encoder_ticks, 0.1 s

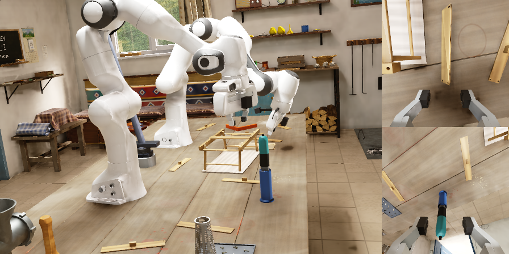R joints -7 -15 10 146 4 49 -150, 492 -337 265, 0 0 -100, 49 87 0, 52. L joints 6 28 10 115 -3 59 8, 559 213 90, -37 8 -93, 18 98 1, 46. Camera 720 -1784 579, -26 94 -22, 97 24 -9
1968,1876,2162,3706,2088,2606,337,52,2122,2372,2160,3360,2011,2717,2138,46

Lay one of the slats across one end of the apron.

1960,1879,2152,3696,2082,2614,329,52,2126,2388,2159,3358,2007,2700,2140,46
